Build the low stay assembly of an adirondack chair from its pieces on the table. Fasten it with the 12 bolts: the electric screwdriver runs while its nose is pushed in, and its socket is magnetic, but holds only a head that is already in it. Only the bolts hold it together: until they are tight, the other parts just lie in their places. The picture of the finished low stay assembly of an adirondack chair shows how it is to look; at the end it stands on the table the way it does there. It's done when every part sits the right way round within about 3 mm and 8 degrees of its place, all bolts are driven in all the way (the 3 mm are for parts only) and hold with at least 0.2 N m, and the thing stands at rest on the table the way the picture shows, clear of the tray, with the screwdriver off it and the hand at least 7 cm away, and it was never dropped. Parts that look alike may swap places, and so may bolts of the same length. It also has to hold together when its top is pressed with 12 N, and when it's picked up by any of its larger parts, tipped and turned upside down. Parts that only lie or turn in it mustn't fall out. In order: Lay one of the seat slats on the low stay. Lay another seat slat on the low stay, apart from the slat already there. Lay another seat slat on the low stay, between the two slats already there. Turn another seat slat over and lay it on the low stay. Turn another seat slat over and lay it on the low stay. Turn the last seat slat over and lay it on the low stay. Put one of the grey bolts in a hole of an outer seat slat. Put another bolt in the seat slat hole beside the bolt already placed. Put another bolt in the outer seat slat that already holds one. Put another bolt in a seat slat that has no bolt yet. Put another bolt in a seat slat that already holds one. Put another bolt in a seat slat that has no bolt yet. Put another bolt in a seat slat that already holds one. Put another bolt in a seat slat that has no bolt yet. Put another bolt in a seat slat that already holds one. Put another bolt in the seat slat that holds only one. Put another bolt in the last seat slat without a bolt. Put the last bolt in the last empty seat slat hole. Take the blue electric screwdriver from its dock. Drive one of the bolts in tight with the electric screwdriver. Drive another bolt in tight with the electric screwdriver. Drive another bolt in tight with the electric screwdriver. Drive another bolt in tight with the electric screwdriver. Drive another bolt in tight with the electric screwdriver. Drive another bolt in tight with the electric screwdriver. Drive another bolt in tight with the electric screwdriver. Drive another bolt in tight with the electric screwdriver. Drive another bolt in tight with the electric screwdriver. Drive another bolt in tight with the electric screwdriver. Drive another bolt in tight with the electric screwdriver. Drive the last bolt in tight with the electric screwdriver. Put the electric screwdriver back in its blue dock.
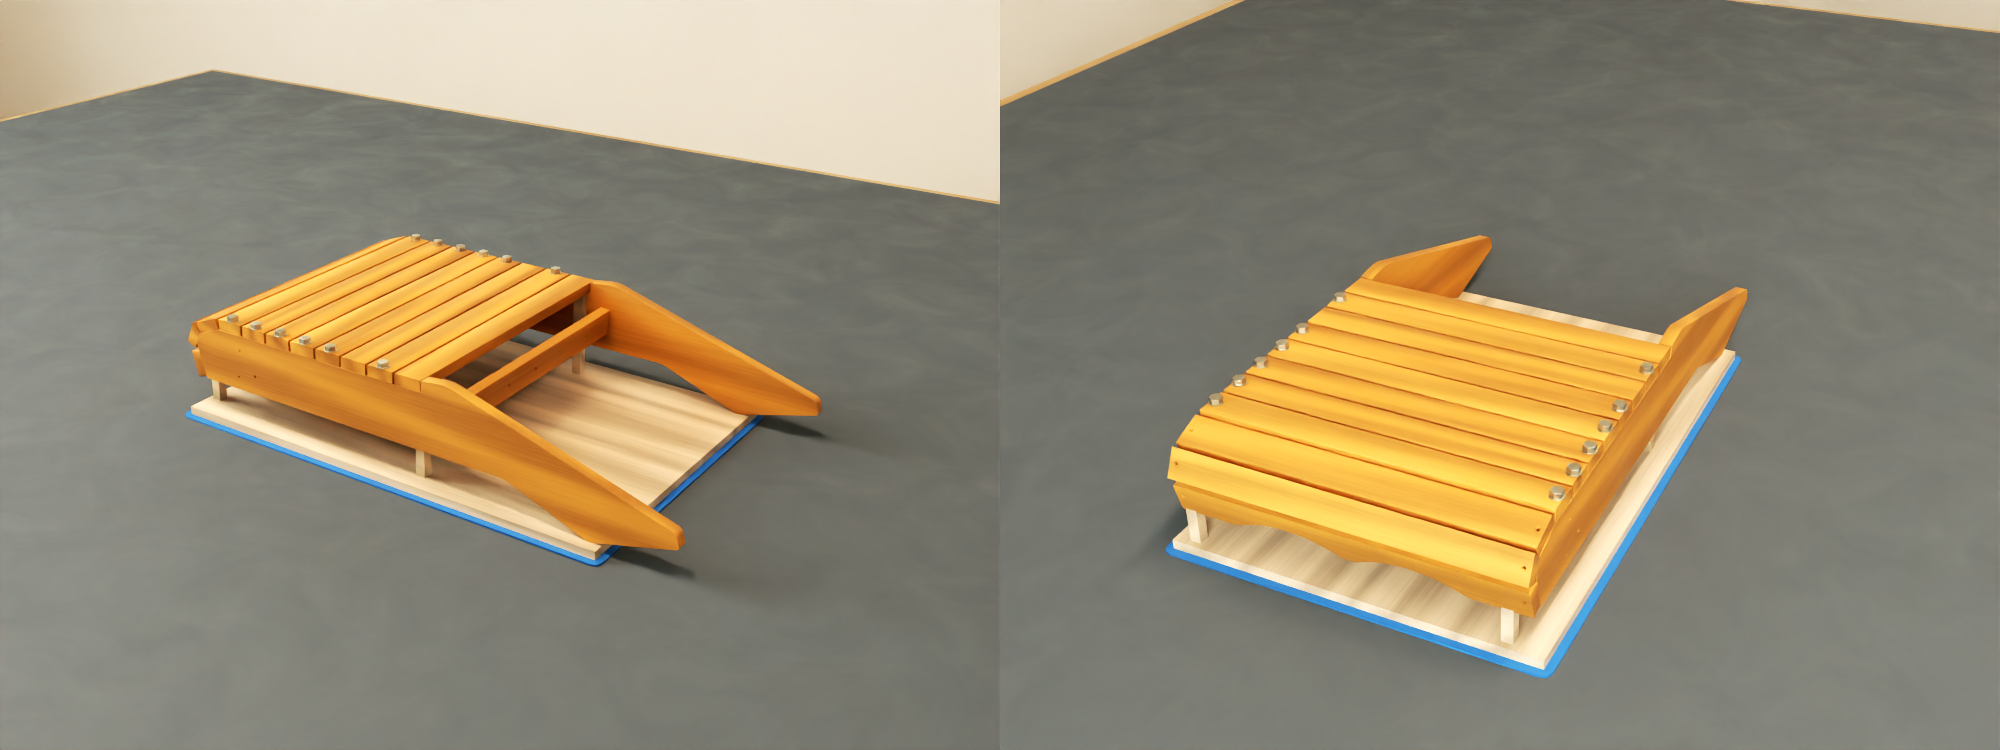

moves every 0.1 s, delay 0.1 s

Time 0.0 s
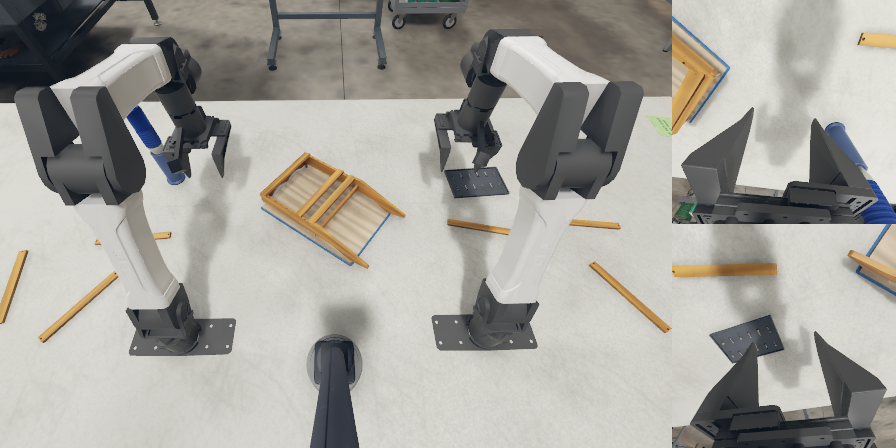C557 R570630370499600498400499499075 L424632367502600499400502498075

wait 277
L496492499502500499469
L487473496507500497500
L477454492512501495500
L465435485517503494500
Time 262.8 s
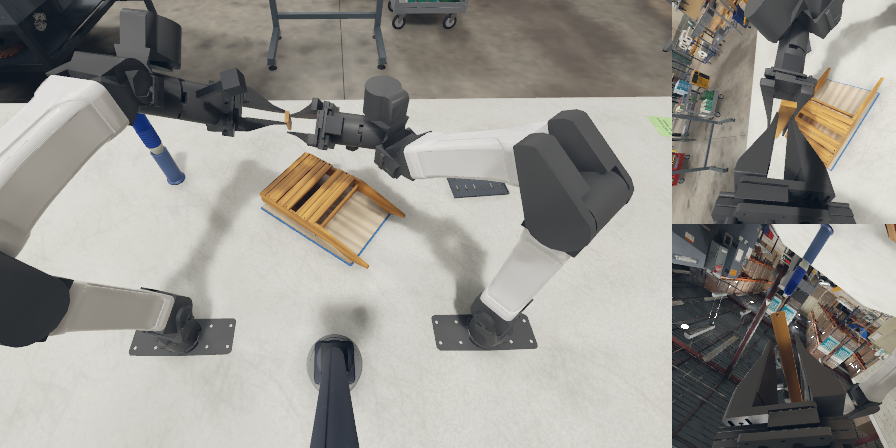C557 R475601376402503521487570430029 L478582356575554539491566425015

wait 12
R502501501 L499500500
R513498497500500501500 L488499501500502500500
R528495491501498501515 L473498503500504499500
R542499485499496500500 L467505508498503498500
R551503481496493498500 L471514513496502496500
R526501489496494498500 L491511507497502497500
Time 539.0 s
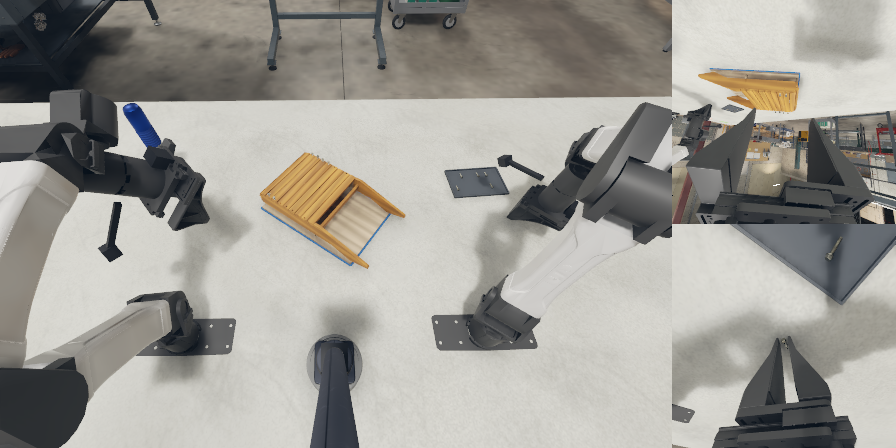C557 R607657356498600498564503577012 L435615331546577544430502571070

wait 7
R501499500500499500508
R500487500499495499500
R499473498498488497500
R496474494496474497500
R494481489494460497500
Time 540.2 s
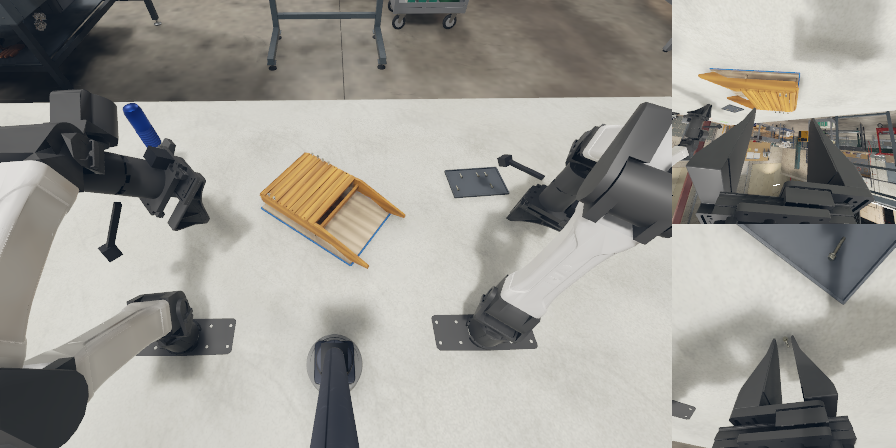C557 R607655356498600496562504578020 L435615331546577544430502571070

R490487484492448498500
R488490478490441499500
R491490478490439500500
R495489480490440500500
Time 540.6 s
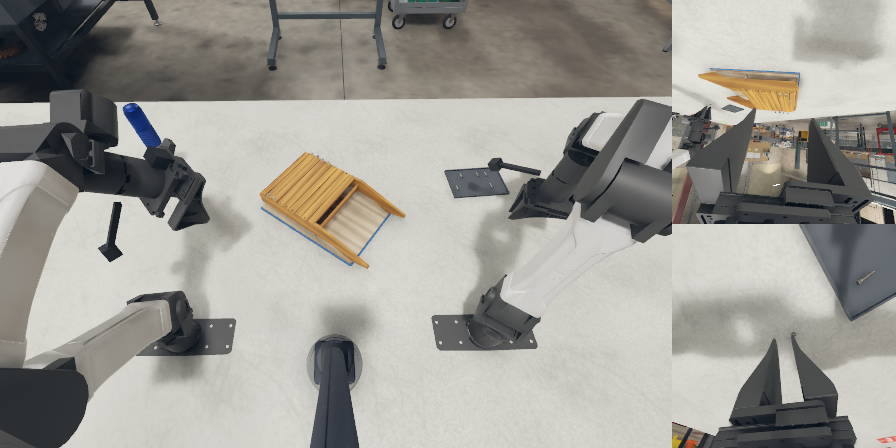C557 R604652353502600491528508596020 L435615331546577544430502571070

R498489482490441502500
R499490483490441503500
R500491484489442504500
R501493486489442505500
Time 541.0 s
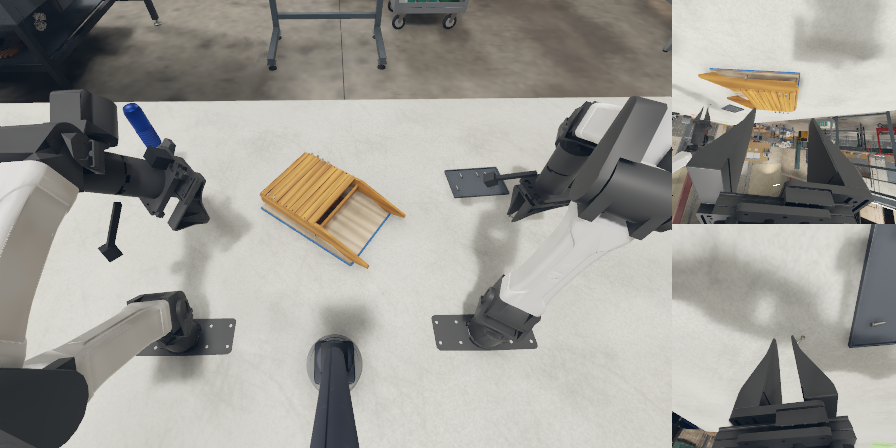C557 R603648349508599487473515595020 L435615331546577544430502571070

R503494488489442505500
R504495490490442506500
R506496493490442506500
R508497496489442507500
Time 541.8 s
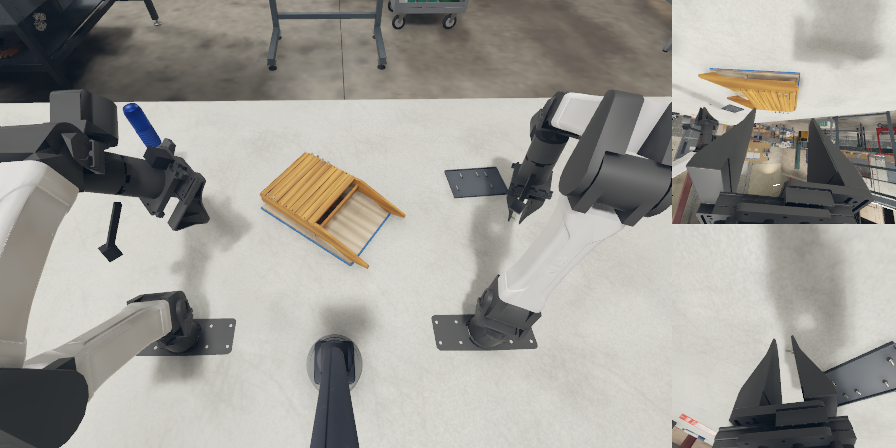C557 R603647346512598482408518535020 L435615331546577544430502571070

R513504512488443505500
R515506517488443504500
R515507522487444503500
R515508525486444502500
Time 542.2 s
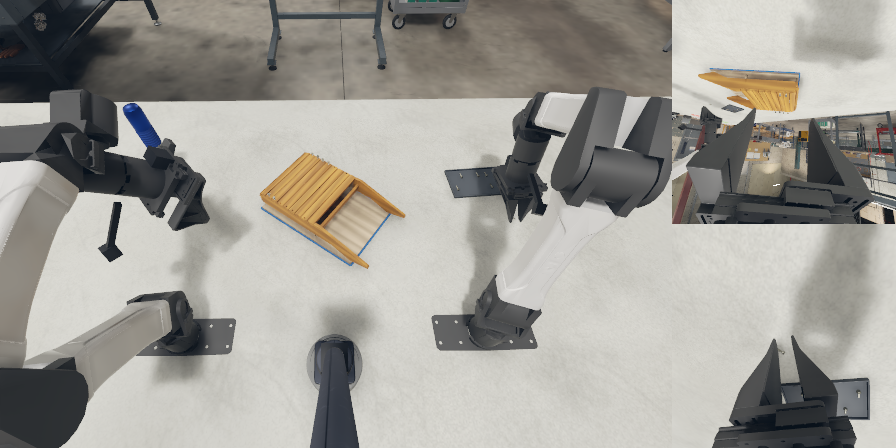C557 R605648348517596478402513482020 L435615331546577544430502571070

R515509527485445502500
R514510528485446501500
R512509526486452500500
R509509524488460500500
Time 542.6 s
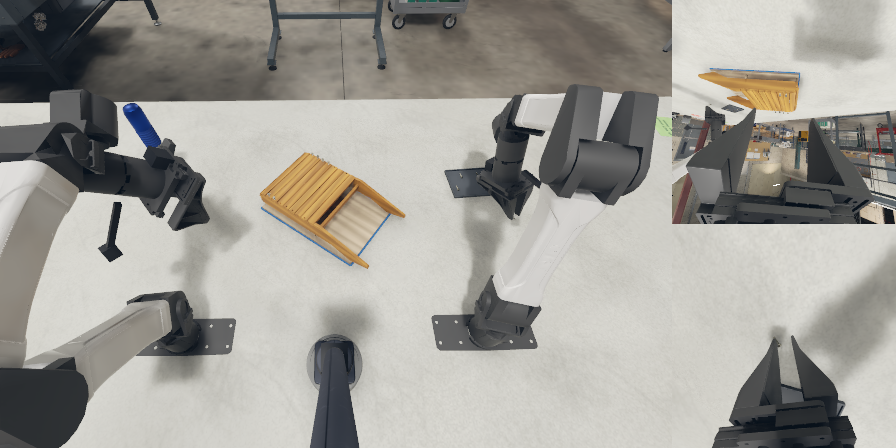C557 R607651354525594475420505440020 L435615331546577544430502571070

R507507520491471499500
R505505515494480499500
R504505509495487499500
R503504504495492499500
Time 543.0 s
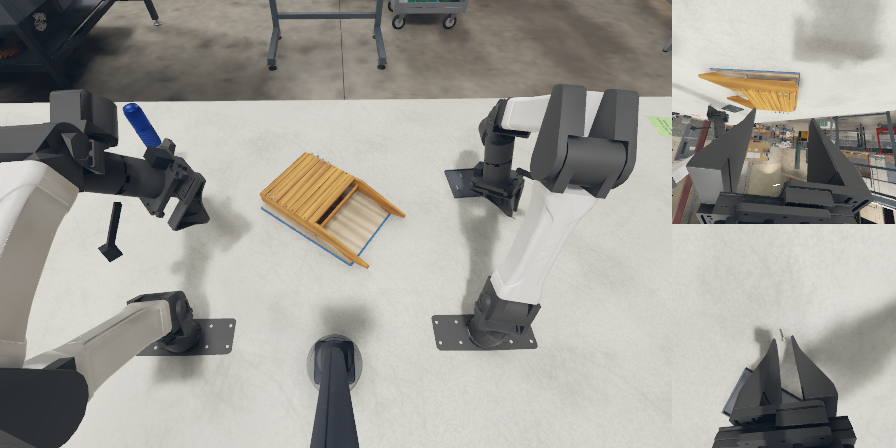C557 R608652356529592474434500425020 L435615331546577544430502571070

R502503502497496499500
R501502501499499500500
R500500502500500500500
hold
hold
R500500502
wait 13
R502499502500498499500
R505498503499495498500
R506498503498494498500
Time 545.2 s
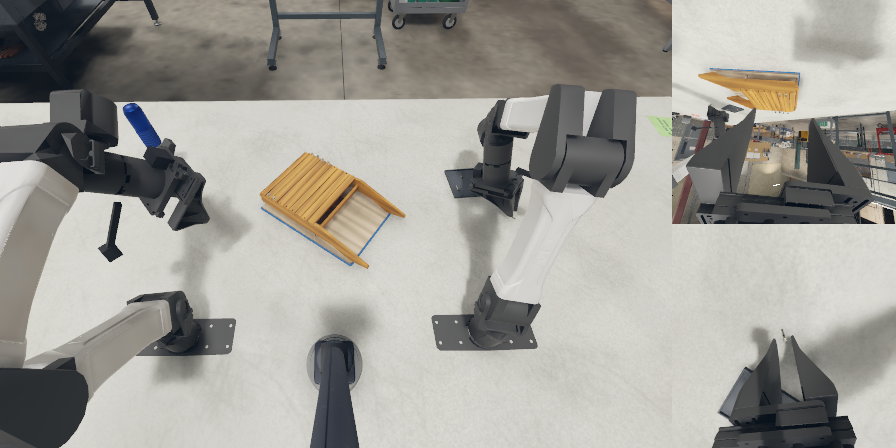C557 R609653356530592473436498423020 L435615331546577544430502571070

R506498503498493498500
R504498503499495499500
R502499502500498500500
R501500502
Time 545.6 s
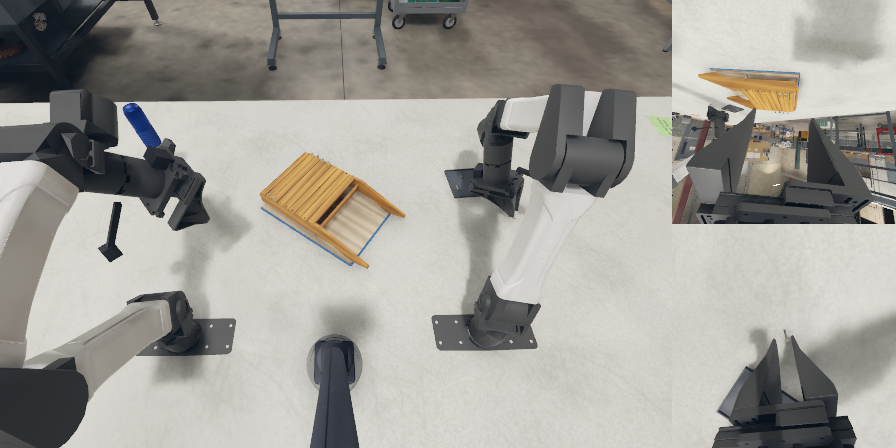C557 R609652357531591473439498421020 L435615331546577544430502571070

hold
R500500502
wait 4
R500500502500500500500
R500505500499500500500
R500511497496500500500
R500514496495500501500
R500516496494500501500
R500515496
R500512497
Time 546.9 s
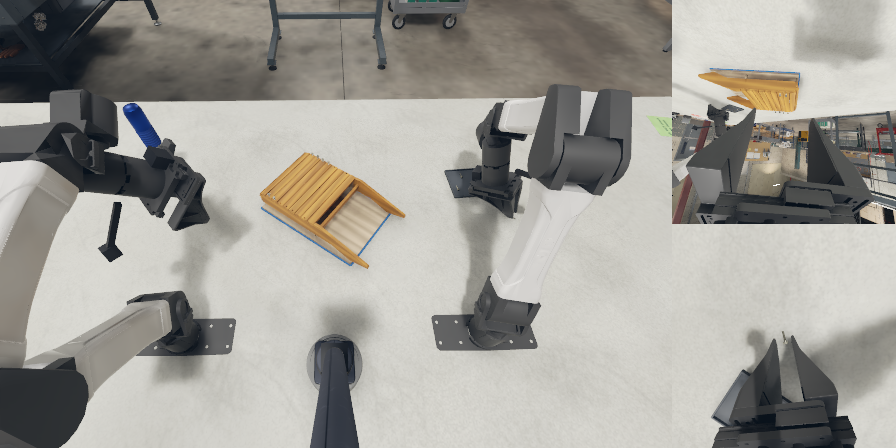C557 R609655356530590470439494421020 L435615331546577544430502571070

R500506499
R500502501500500500500
R500501502
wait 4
R501501502500500500480
hold
hold
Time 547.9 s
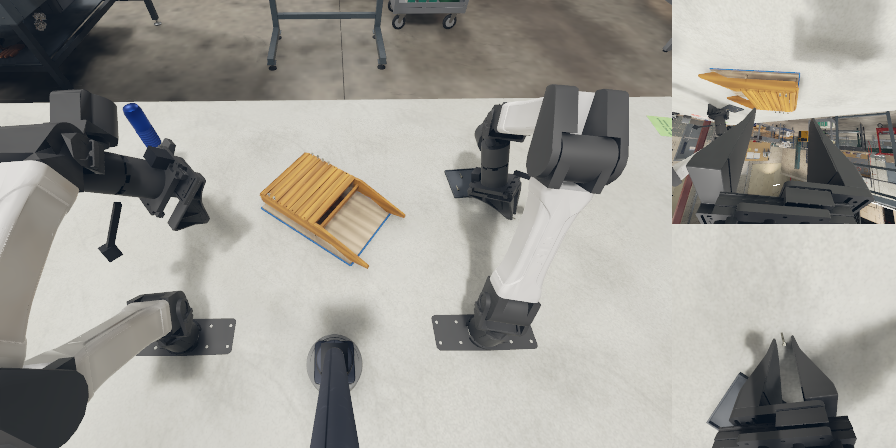C557 R609655356531590470439494421006 L435615331546577544430502571070

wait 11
R500501501
hold
hold
hold
hold
hold
R498493502
R493473503501500501500
R483459509505500503500
R466461523514500506500
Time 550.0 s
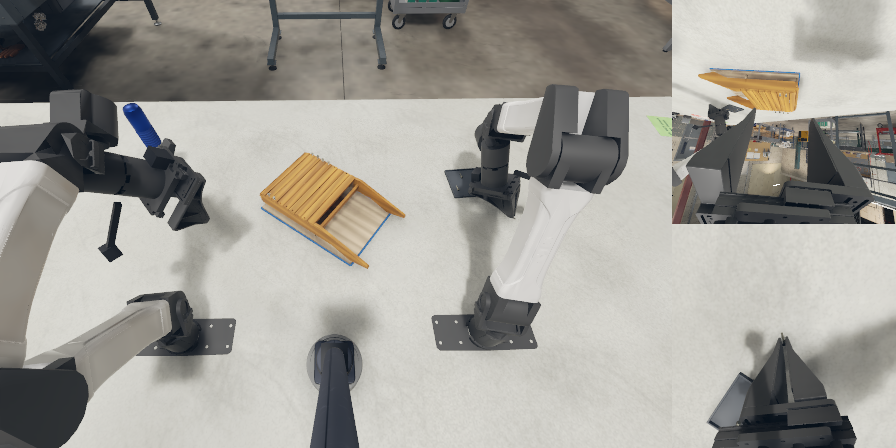C557 R609654356530590469439493421006 L435615331546577544430502571070

R446470534522500510500
R428486536525499513500
R417499535525499516500
R413502538525500517500
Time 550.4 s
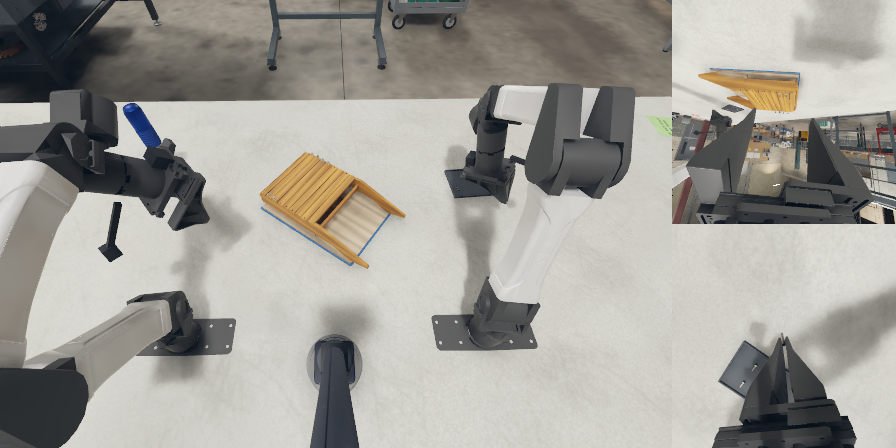C557 R600646362527594481441500419006 L435615331546577544430502571070

R413498538525501518500
R413489538525501519500
R414482537525502520500
R413477535525502521500
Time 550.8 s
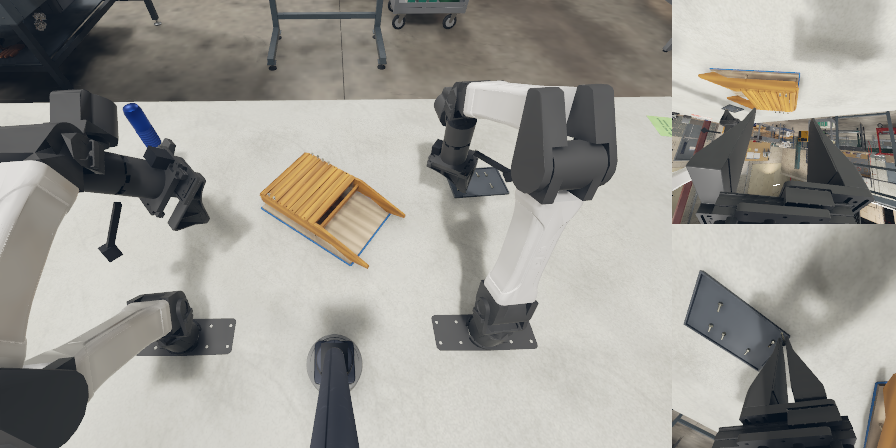C557 R577648371514599500444508417006 L435615331546577544430502571070

R413473533525502522500
R413469528524502523500
R413467522522501523500
R414465518521501524500
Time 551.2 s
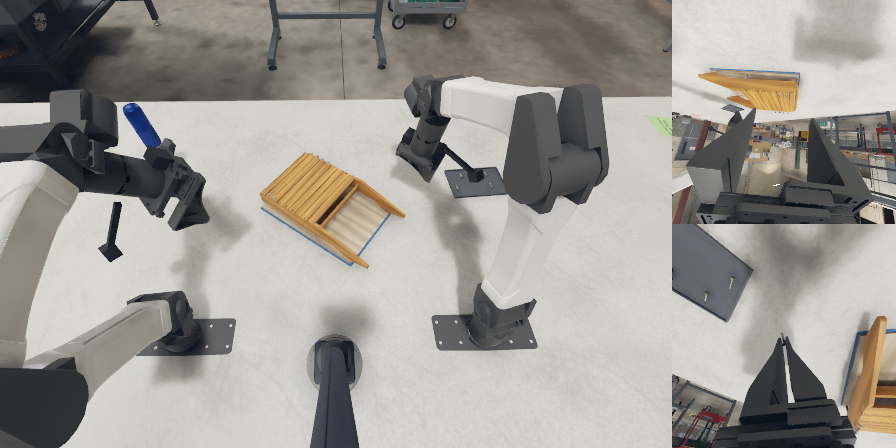C557 R552645378497598519444514418006 L435615331546577544430502571070

R413463515519501525500
R412461511518501525500
R411459507517501526500
R410458502515501526500
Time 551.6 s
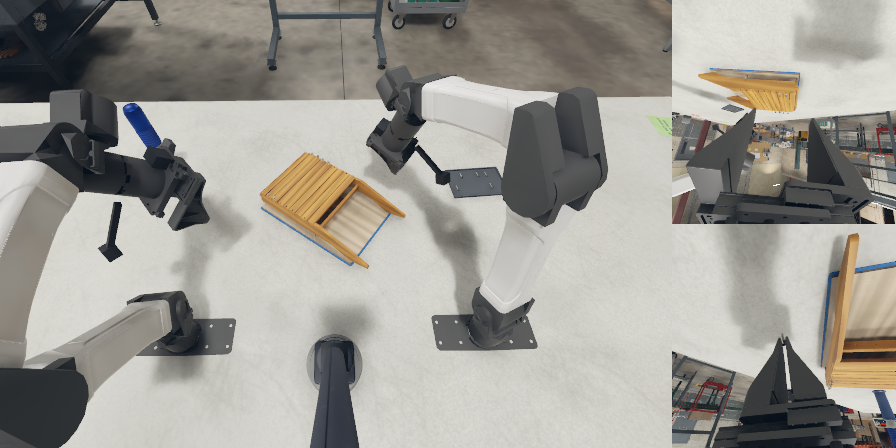C557 R533640379482594530443514419006 L435615331546577544430502571070

R410458497514500526500
R411461492512500526500
R414465487510500526500
R419471481508501524500
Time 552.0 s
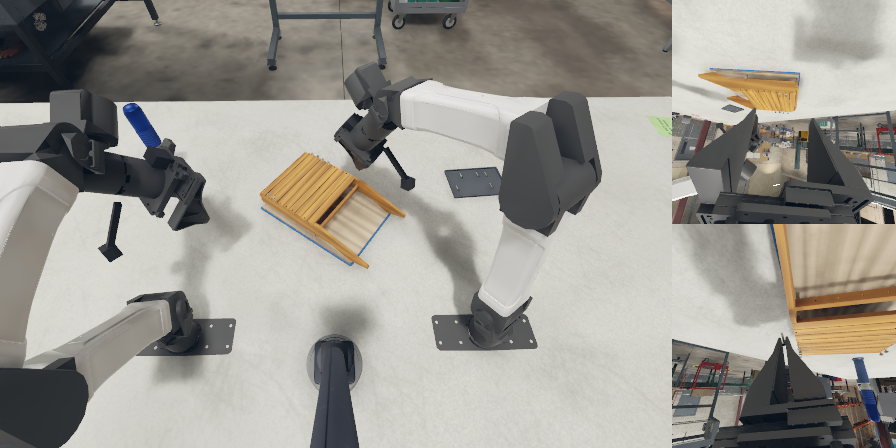C557 R511634377465586537443512419006 L435615331546577544430502571070

R423477476506501523500
R426483472505501521500
R428490469503501519500
R431498467501501518500
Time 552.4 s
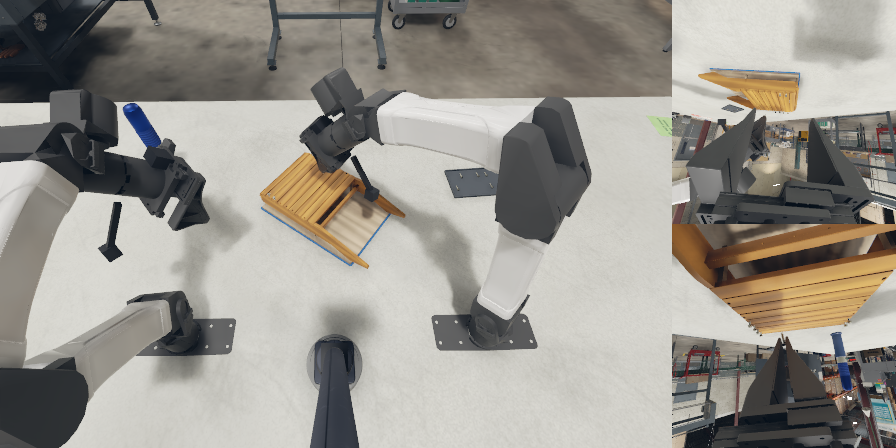C557 R489630370449576540444506418006 L435615331546577544430502571070

R436505470500502516500
R446517475501502515500
R461530482500502511500
R478538489500501506500
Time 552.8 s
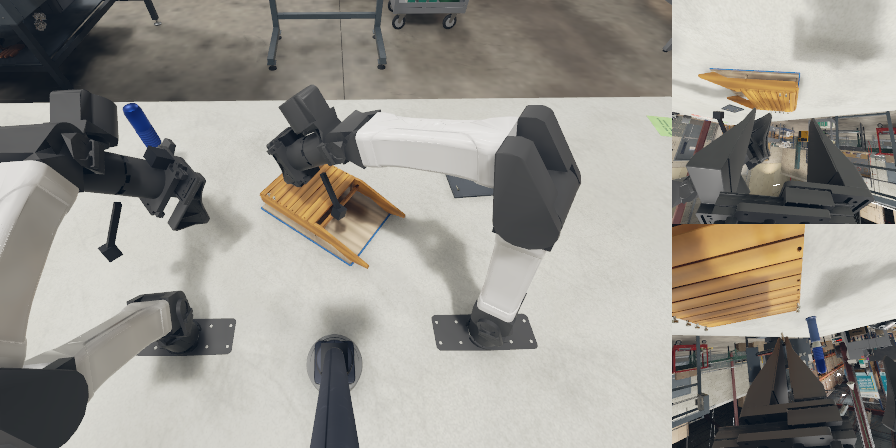C557 R469628359436565540446498416006 L435615331546577544430502571070

R491537495499500502500
R497527499500500500500
R499515501
R499503501
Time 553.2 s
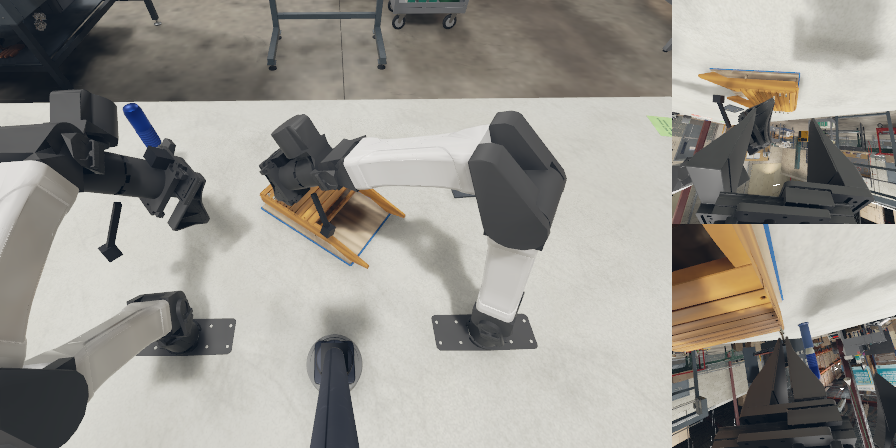C557 R467637356434565538446496416006 L435615331546577544430502571070

R499498501501500501500
R500498501
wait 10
R501500499501499499500
R503503497500498496500
R505504497
R506504497500498495500
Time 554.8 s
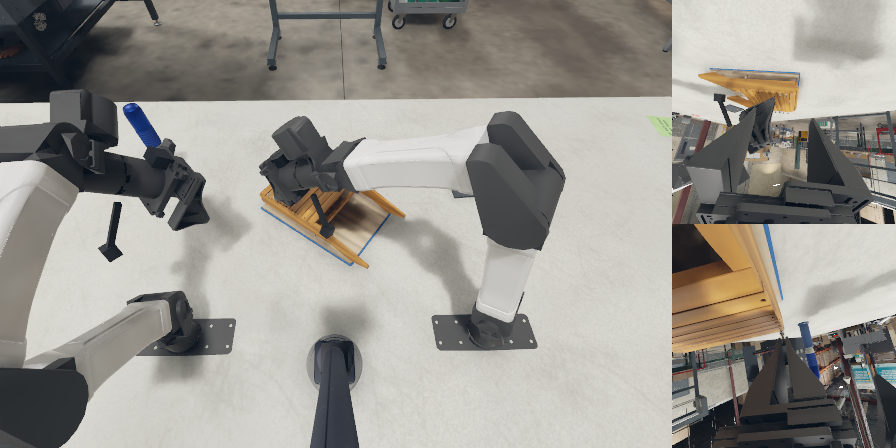C557 R467637356434565539447496415006 L435615331546577544430502571070

R504502498500499497500
R502500500500499499500
R500498501500500500500
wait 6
R499500500
R500509500499500498500
R500515500498500497500
R500517500
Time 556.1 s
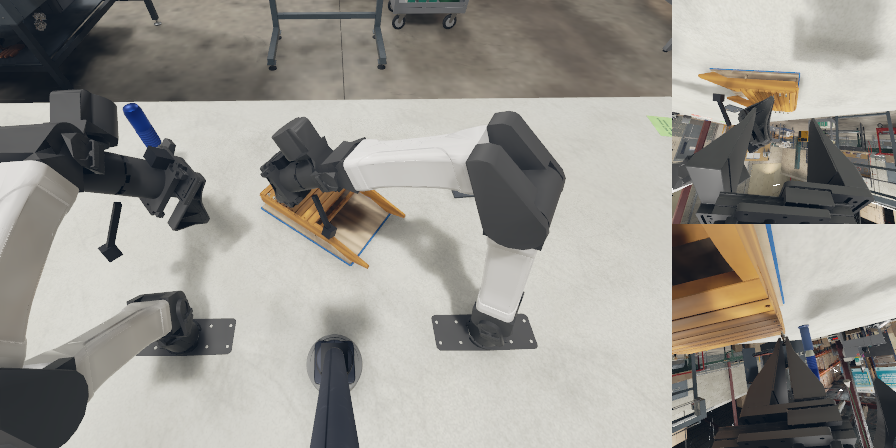C557 R467637356435566538447497415006 L435615331546577544430502571070

R500516500
R500508500499500498500
R500500501500500500500
R500497501
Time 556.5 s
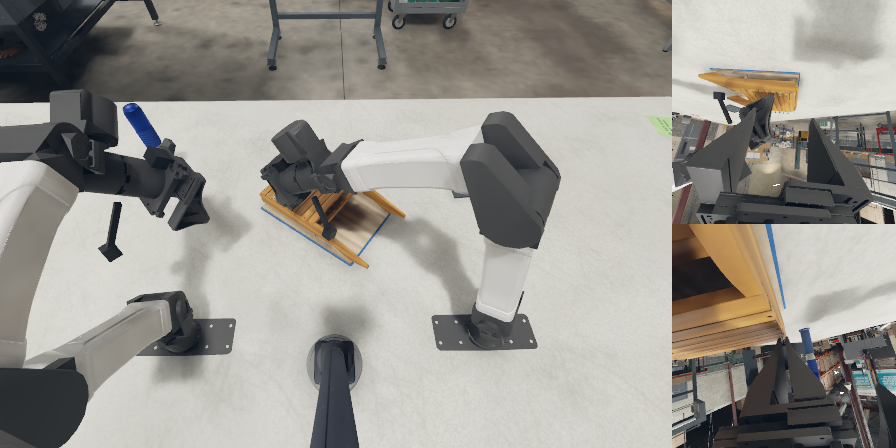C557 R468639356436567537447497415006 L435615331546577544430502571070

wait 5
R498496502502499501500
R496493505505497501500
hold
R497496503503498501500
R498497502501500501500
hold
hold
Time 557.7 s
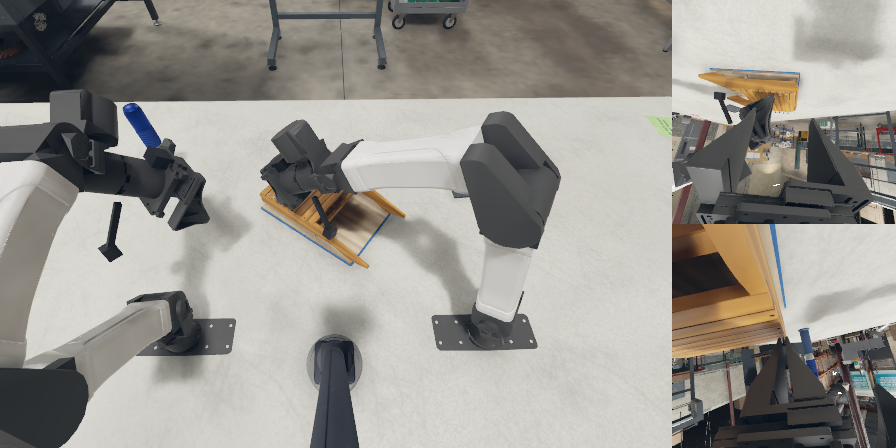C557 R468639356436567538448498415006 L435615331546577544430502571070

hold
hold
hold
R497497502
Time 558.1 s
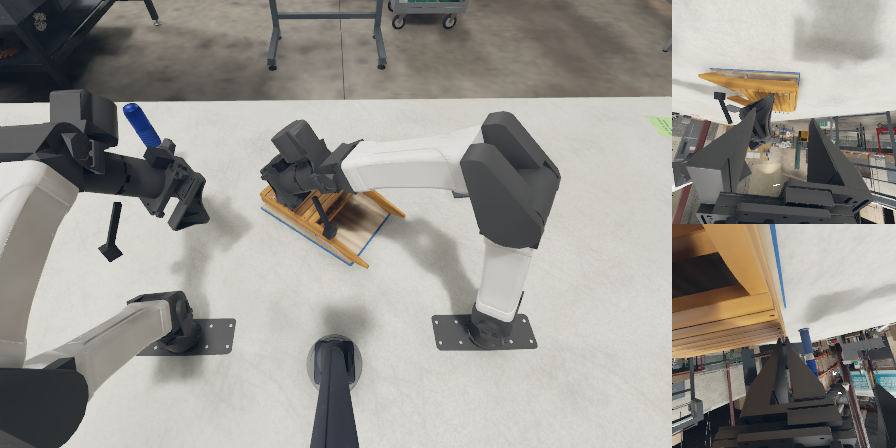C557 R468639356436567538448498415006 L435615331546577544430502571070

R495495503500501503500
R494493503500502504500
R496495502500501503500
R498497501500500501500
R499497501
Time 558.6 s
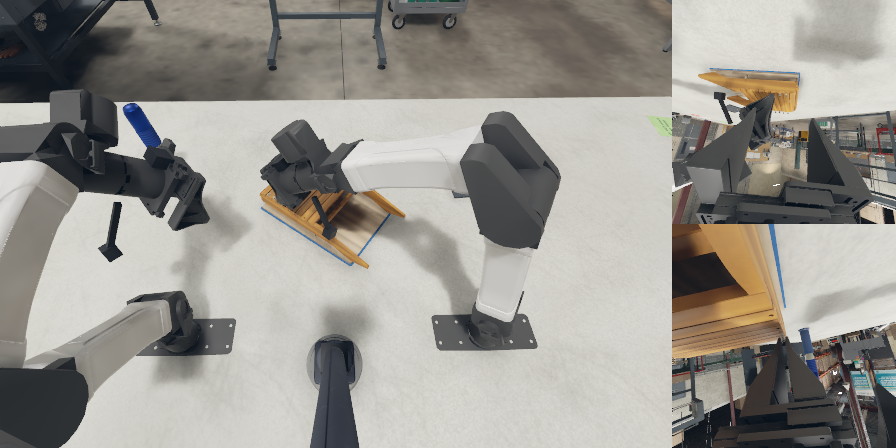C557 R468639356436567538448497415006 L435615331546577544430502571070

hold
hold
hold
hold
R499497500501500501515
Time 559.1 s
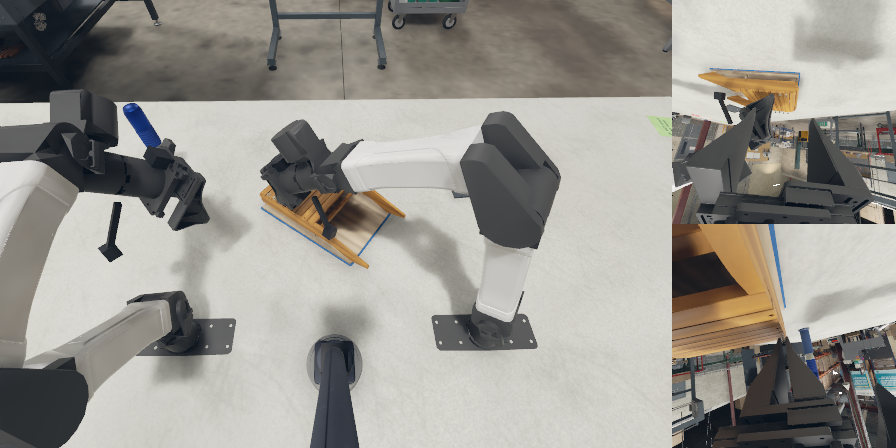C557 R468639356436567538448497415006 L435615331546577544430502571070

R499497500501500501504
hold
R499498501
hold
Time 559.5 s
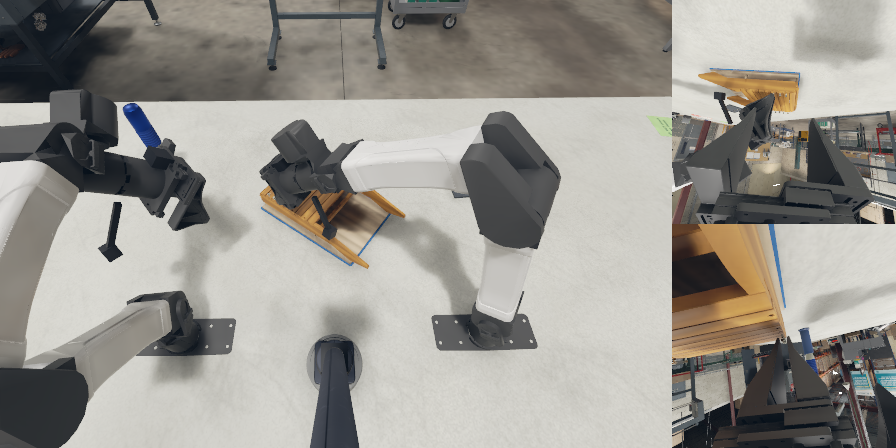C557 R467639356436567538448497415010 L435615331546577544430502571070

hold
hold
hold
hold
